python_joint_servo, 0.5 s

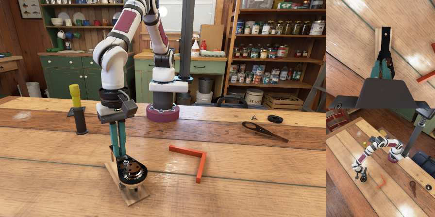R joints 8 44 82 -17 64 118, 468 -62 104, 0 0 -100, -61 80 0, 6. Camera 861 99 395, -92 -10 -38, -12 99 1
arm.servo_j([0.131, 0.764, 1.430, -0.303, 1.124, 2.058])
arm.gripper.move(0.006)

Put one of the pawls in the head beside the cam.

arm.servo_j([0.132, 0.778, 1.442, -0.290, 1.088, 2.068])
arm.gripper.move(0.005)
